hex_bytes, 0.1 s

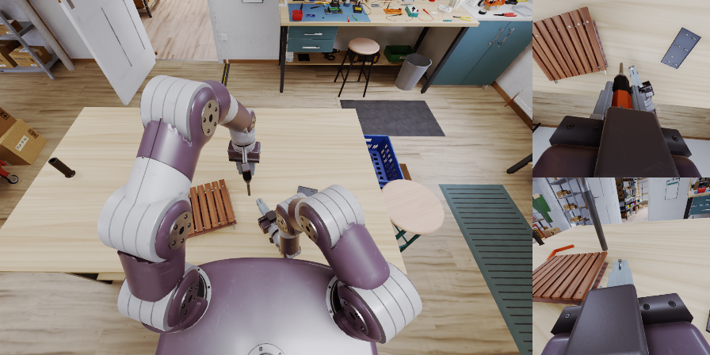R -26 826 423, -48 11 87, 87 0 49, 2. L -67 633 450, -1 100 -1, 100 1 -8, 31. Base. Camera 1707, 0 83 55, 100 0 0

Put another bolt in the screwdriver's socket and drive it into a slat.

800800800800800800FFF80B8847E67F97FE926FFF800800800
